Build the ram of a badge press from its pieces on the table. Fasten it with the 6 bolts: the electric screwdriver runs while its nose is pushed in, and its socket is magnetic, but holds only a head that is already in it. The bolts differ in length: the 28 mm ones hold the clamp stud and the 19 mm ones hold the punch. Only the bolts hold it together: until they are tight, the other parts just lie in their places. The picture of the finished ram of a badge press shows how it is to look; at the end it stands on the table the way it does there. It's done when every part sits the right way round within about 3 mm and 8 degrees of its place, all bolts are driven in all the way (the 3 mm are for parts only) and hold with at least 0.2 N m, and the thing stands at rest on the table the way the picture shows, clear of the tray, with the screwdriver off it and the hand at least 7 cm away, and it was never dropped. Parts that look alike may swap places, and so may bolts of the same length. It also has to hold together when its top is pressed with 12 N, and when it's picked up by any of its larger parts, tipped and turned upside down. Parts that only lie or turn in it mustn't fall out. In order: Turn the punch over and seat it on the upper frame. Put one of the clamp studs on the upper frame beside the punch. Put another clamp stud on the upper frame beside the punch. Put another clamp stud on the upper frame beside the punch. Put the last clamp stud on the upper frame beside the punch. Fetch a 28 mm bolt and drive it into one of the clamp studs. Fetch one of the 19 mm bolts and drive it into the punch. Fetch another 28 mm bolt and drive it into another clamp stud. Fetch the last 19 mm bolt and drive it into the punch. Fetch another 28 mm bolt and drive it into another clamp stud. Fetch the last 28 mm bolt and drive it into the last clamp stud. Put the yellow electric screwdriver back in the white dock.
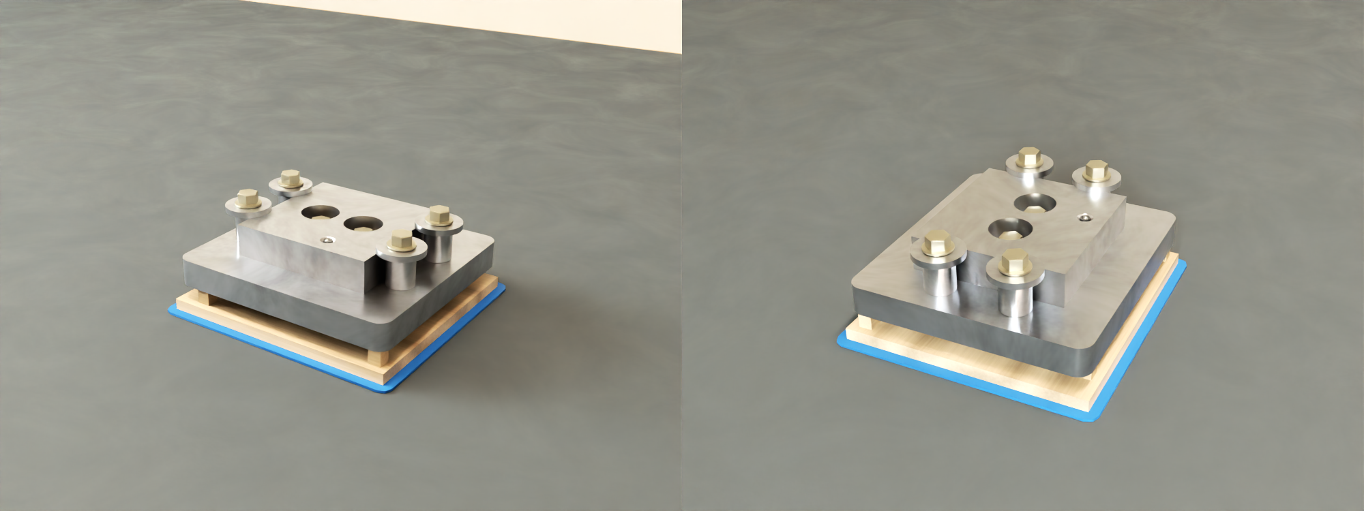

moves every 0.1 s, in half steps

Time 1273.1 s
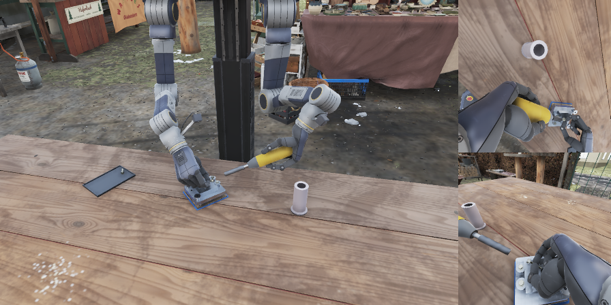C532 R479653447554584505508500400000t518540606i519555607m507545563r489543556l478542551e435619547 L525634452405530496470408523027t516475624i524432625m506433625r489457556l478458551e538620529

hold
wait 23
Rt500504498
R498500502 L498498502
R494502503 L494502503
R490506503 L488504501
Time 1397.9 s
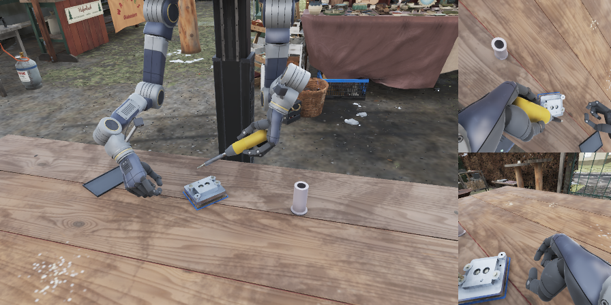C532 R445648436564577507512499401006t517532607i518562608m507543574r490540566l479539560e423613534 L508623454412546506464423553027t516475624i524432625m505433625r489457556l478458551e539620532

R454510485502506496500 L457464479471546479500
R460510487502506496500t500497500 L457468479471546479500
R471510489i500501500 L461468478471546479500
R481508494500502498500 L463468478471546479500
L461470478471546479500
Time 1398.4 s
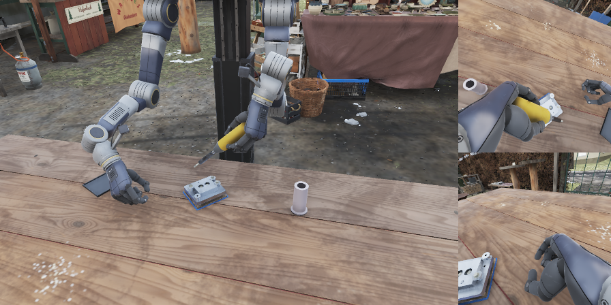C532 R436651433567574506509500400011t517528607i518565608m507543574r490540566l479539560e419610530 L497615449431567527481448583027t516475624i524432625m505433625r489457556l478458551e536618516

L459472481472546481500
R502498502 L462474482472546481500
L464476484471546479500
L462474484471546479500
L460474486471544479500
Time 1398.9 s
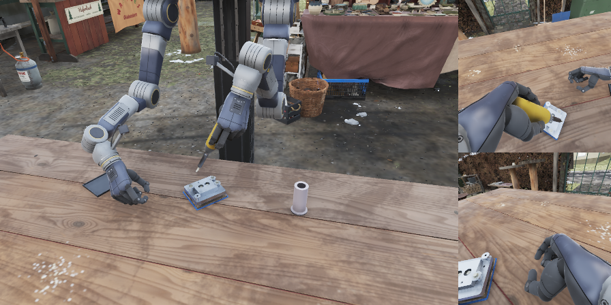C532 R436651432567574506508500400011t517528607i518565608m507543574r490540566l479539560e419610530 L487609443463588530517475595027t516475624i524432625m505433625r489457556l478458551e533613503

L460476486471544479500
L460478487471546479500
L460482485471546479500
L458486485472546481500m501513495
L458490487472546481500
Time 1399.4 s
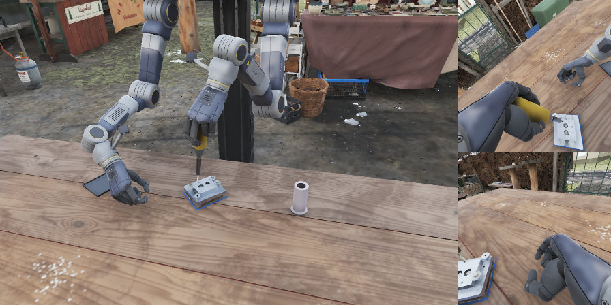C532 R436651432567574506508500400011t517528607i518565608m507543574r490540566l479539560e419610530 L476605438493599514554492584027t516475624i524432625m506433625r489457556l478458551e530608494

L464494488476542483500
L475502491480532486500
L483510496485522492500m499513495
L494514499492510497500
L500514500498504498500
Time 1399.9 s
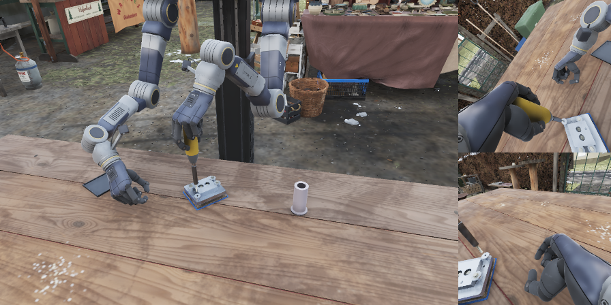C532 R436651432567574506508500400011t517528607i518565608m507543574r490540566l479539560e419610530 L471608435505600501571496570027t516475624i524433625m507433625r489457556l478458551e529607492

L502512502
L500506502
hold
R500498502
L502496504
hold
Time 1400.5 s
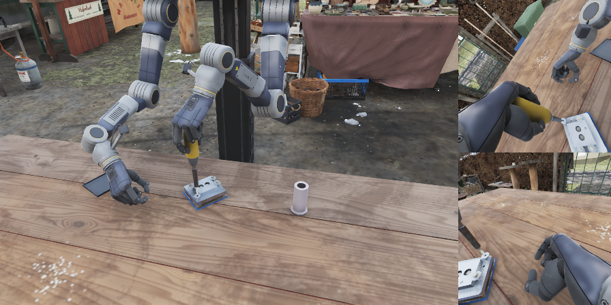C532 R436651432567574506508500400011t517528607i518565608m507543574r490540566l479539560e419610530 L471610435505600501571496570027t516475624i524433625m507433625r489457556l478458551e530607493

hold
hold
Lt503470490
hold
hold
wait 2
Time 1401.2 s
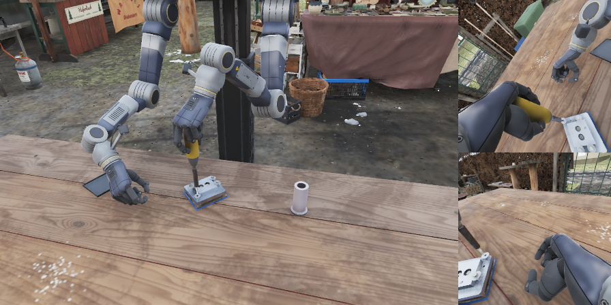C532 R436651432567574506508500400011t517528607i518565608m507543574r490540566l479539560e419610530 L471610435505600501571496570027t516475624i524432625m507433625r489457556l478458551e530607493

hold
hold
hold
hold
hold
hold
Li497517494
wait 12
Li498516495
hold
hold
hold
hold
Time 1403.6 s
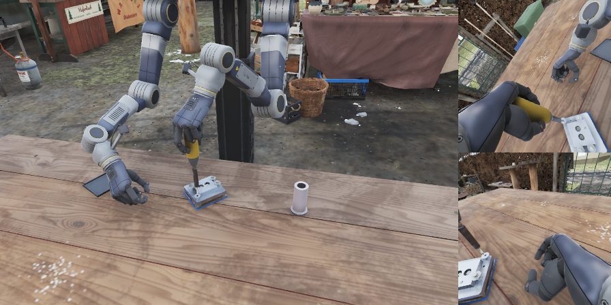C532 R436651432567574506508500400011t517528607i518565608m507543574r490540566l479539560e419610530 L471610435505600501571496570027t516475625i523432625m506433625r489457556l478458551e530607493

hold
hold
hold
hold
hold
hold
hold
hold
hold
Lt502470489
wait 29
Lt501470490
hold
hold
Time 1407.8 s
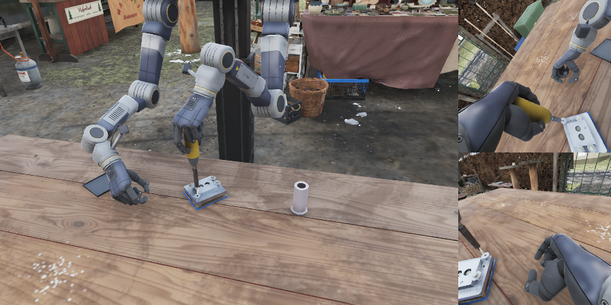C532 R436651432567574506508500400011t517528607i518565608m507543574r490540566l479539560e419610530 L471610435505600501571496570027t516475624i523432625m506433625r489457556l478458551e530607493

hold
Lt502470489
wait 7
Lt503470489
hold
hold
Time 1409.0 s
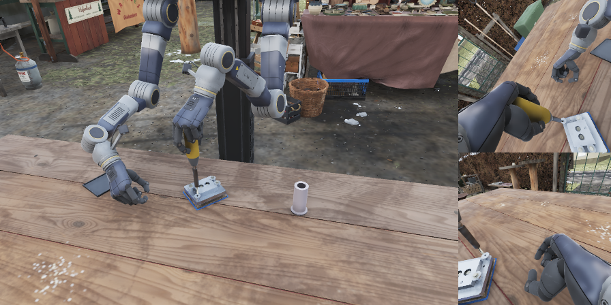C532 R436651432567574506508500400011t517528607i518565608m507543574r490540566l479539560e419610530 L471610435505600501571496570027t516475624i523432625m506433625r489457556l478458551e530607493

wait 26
Li499516495
hold
hold
hold
hold
hold
hold
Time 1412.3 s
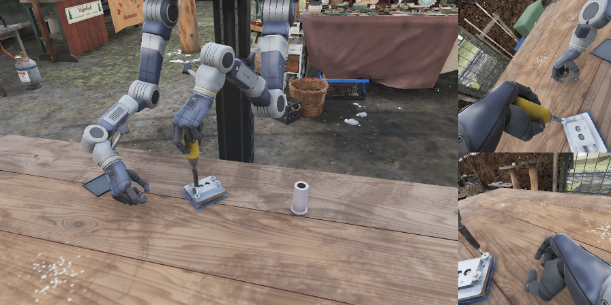C532 R436651432567574506508500400011t517528607i518565608m507543574r490540566l479539560e419610530 L471610435505600501571496570027t516475624i525433625m507433625r489457556l478458551e530607493

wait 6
Lt503470489
Li497516495
hold
hold
hold
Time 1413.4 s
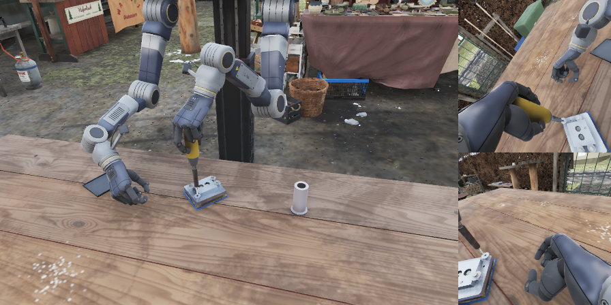C532 R436651432567574506508500400011t517528607i518565608m507543574r490540566l479539560e419610530 L471610435505600501571496570027t516475624i524433625m507433625r489457556l478458551e530607493

hold
Lt503470489
hold
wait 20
L500498502
Lt503470489
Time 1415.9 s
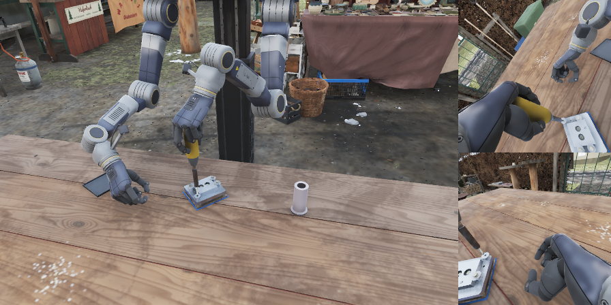C532 R436651432567574506508500400011t517528607i518565608m507543574r490540566l479539560e419610530 L471610435505600501571496570027t517475624i524433625m507433625r489457556l478458551e530607493

L498500500
L498500500
L498500500
L500498502
hold
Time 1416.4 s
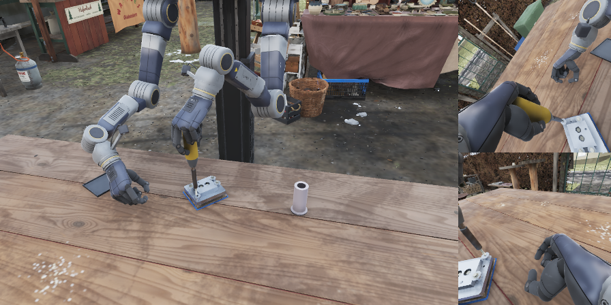C532 R436651432567574506508500400011t517528607i518565608m507543574r490540566l479539560e419610530 L471611435505600501571496570027t517475624i524432625m507433625r489457556l478458551e530607493

L502500504
L500504504
L500504502
L502502502
L502502502
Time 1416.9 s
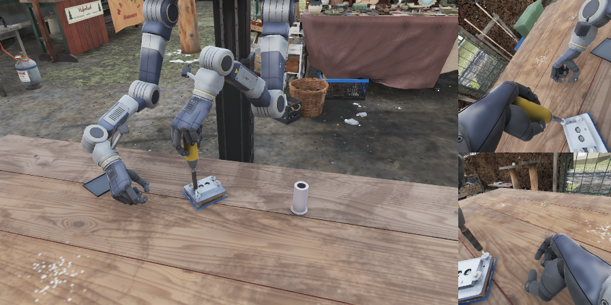C532 R436651432567574506508500400011t517528607i518565608m507543574r490540566l479539560e419610530 L471612435505600501571496570027t517475624i524433625m507433625r489457556l478458551e530608494

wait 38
Lt502470490
hold
hold
hold
hold
hold
Lt502470489
hold
hold
hold
hold
hold
L502498502
L504492502
L504488502
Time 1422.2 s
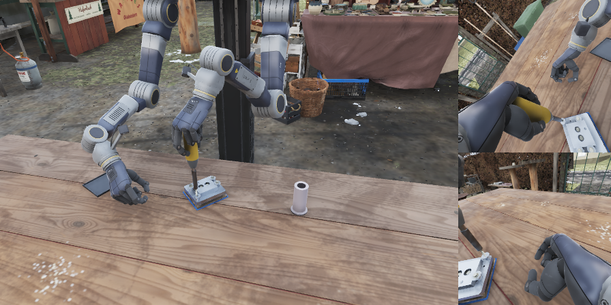C532 R436651432567574506508500400011t517528607i518565608m507543574r490540566l479539560e419610529 L471612435505600501571495570027t517475624i524432625m507433625r489457556l478458551e530608493

hold
L502494502
L500498502
L500502502
L500504502
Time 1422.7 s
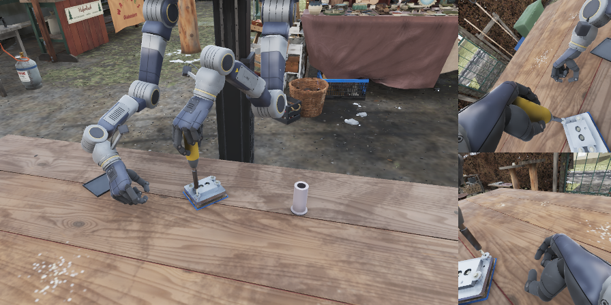C532 R436651432567574506508500400011t517528607i518565608m507543574r490540566l479539560e419610530 L471612435505600501571496570027t517475624i524432625m507433625r489457556l478458551e530608494

L500504502
hold
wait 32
Lm499512496
hold
hold
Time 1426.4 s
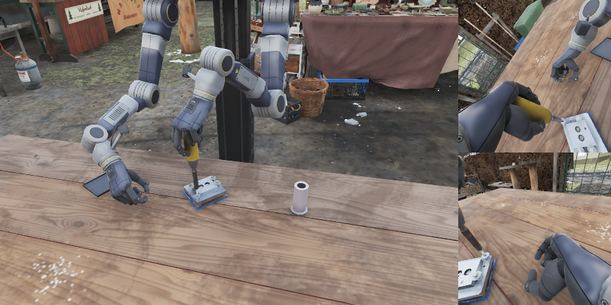C532 R436651432567574506508500400011t517528607i518565608m507543574r490540566l479539560e419610529 L471612435505600501571496570027t517475624i524432625m506433625r489457556l478458551e530608494

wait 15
L502498502t501471489i497517494
L502492502
L502490502
hold
L500494502t502470490
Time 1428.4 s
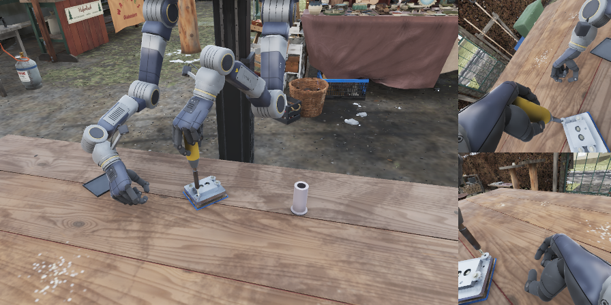C532 R435651432567574506508500400011t517528607i518565608m507543574r490540566l479539560e419610530 L471611435505600501571495570027t516475624i523433625m506433625r489457556l478458551e530608493

L500498502
L500502502
L500504502
L500502502
Li498516495m501512495
L502502502
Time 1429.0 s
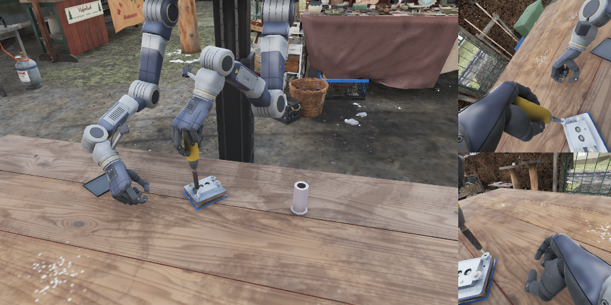C532 R436651432567574506508500400011t517528607i518565608m507543574r490540566l479539560e419610530 L471612435505600501571496570027t516475624i523433625m506433625r489457556l478458551e530608494

hold
hold
hold
hold
Lt503470490
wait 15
Lm499512495
hold
Lt504470489
hold
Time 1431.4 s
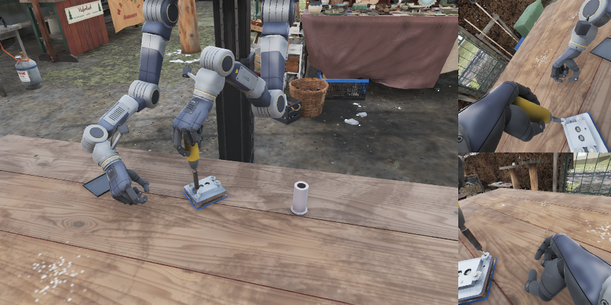C532 R436651432567574506508500400011t517528607i518565608m507543574r490540566l479539560e419610529 L471612435505600501571496570027t516475624i523433625m506433625r489457556l478458551e530608494

hold
hold
Lt503470490
hold
hold
hold
hold
Lt502470490
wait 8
Lm500512496
hold
hold
hold
hold
hold
Li499516495
hold
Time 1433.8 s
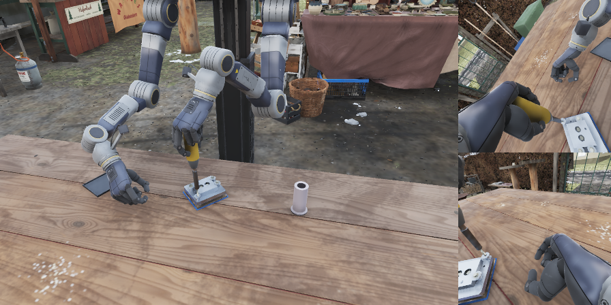C532 R436651432567574506508500400011t517528607i518565608m507543574r490540566l479539560e419610529 L471612435505600501571496570027t516475624i523433625m506433625r489457556l478458551e530608494

Lt501470489
L500498502
L500496502
L500494502t502470490
L500490502
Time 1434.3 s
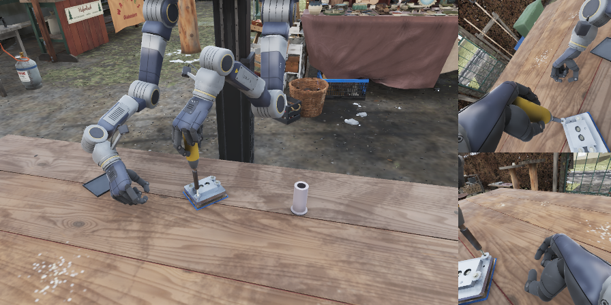C532 R435651432567574506508500400011t517528607i518565608m507543574r490540566l479539560e419610529 L471612435505600501571495570027t515475624i524433625m506433625r489457556l478458551e530608493

Lm500513495
hold
hold
Lt503470490
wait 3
Lt503470489i497516495
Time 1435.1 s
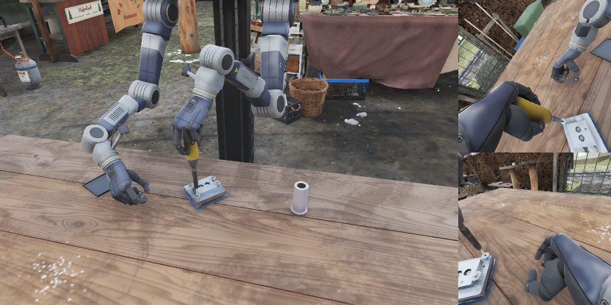C532 R436651432567574506508500400011t517528607i518565608m507543574r490540566l479539560e419610530 L471611435505600501571496570027t516475624i524433625m507433625r489457556l478458551e530608493

hold
hold
hold
hold
Lt503470490
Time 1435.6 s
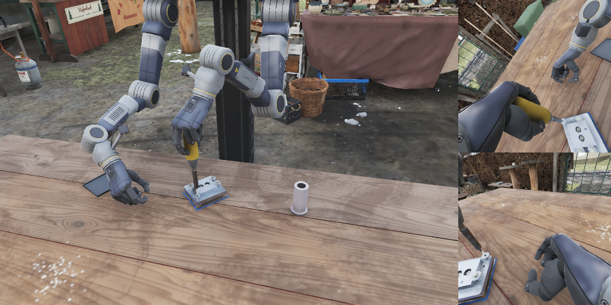C532 R436651432567574506508500400011t517528607i518565608m507543574r490540566l479539560e419610530 L471611435505600501571496570027t516475624i524433625m507433625r489457556l478458551e530608493

hold
hold
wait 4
Lt503470489
hold
hold
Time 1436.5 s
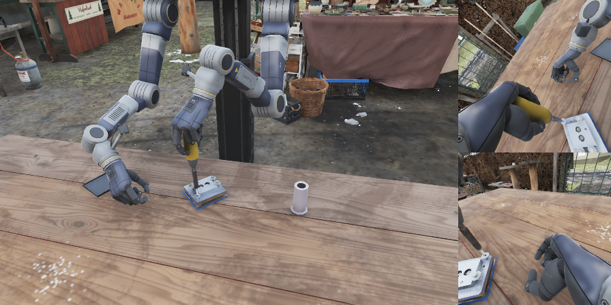C532 R436651432567574506508500400011t517528607i518565608m507543574r490540566l479539560e419610530 L471611435505600501571496570027t516475624i524433625m507433625r489457556l478458551e530608493

hold
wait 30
L500494500
hold
L500496502
L502500504
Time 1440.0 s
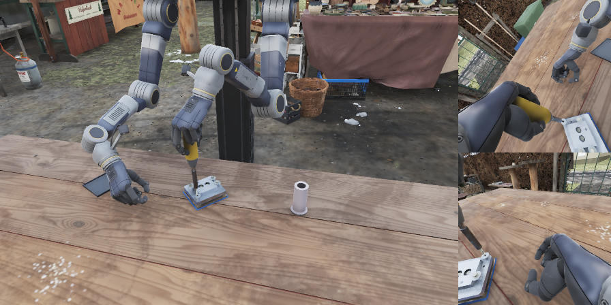C532 R436651432567574506508500400011t517528607i518565608m507543574r490540566l479539560e419610530 L471611434505600501571496570027t517475624i524432625m507433625r489457556l478458551e529607493

L502502504
L502504502
L502504502
hold
hold
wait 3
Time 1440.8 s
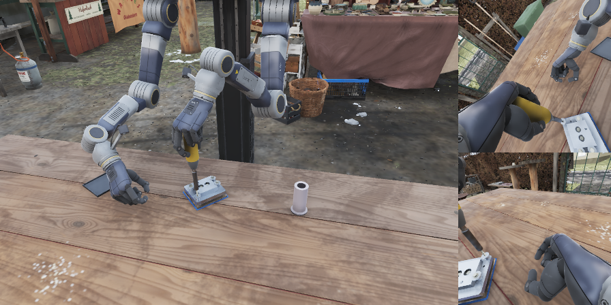C532 R436651432567574506508500400011t517528607i518565608m507543574r490540566l479539560e419610530 L471612434505600501571496570027t517475624i524432625m507433625r489457556l478458551e530608494

hold
hold
Li498516495
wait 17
Lm499513494
hold
hold
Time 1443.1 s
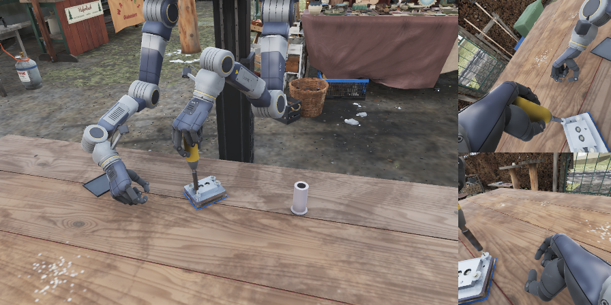C532 R436651432567574506508500400011t517528607i518565608m507543574r490540566l479539560e419610530 L471612434505600501571496570027t517475624i524433625m506433625r489457556l478458551e530608494

hold
Lm500513495
Lt502470490
hold
hold
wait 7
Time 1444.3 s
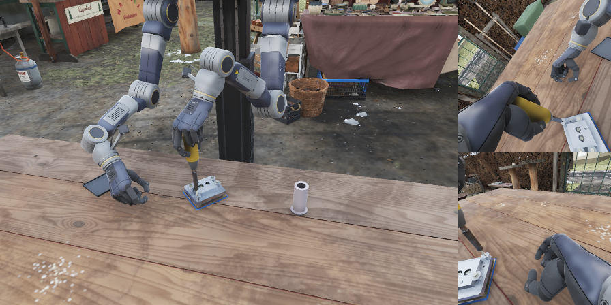C532 R436651432567574506508500400011t517528607i518565608m507543574r490540566l479539560e419610530 L471612434505600501571496570027t517475625i524433625m506433625r489457556l478458551e530608494

hold
hold
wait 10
L500500502
L500504502
L499506506
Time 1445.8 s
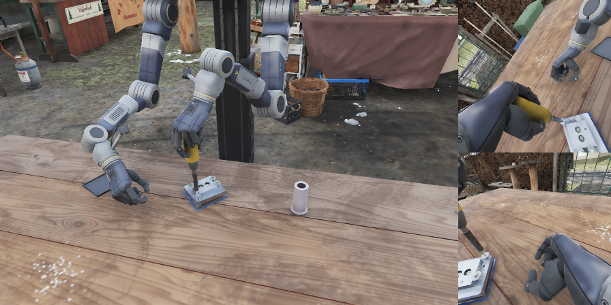C532 R436651432567574506508500400011t517528607i518565608m507543574r490540566l479539560e419610530 L471613434505600501571496570027t517475625i524433625m506433625r489457556l478458551e530608494

L497506508
L493502511
L491498513
L494498517
L498500518
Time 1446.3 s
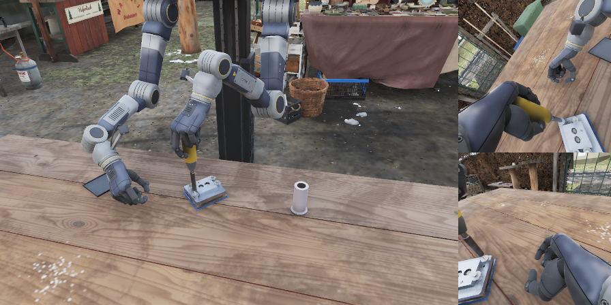C532 R435651432567574506508500400011t517528607i518565608m507543574r490540566l479539560e419610530 L469615437505600501571496570027t517475625i524433625m506433625r489457556l478458551e530609496

L500500516
L498500514
L497504510
L499506506
L502504504
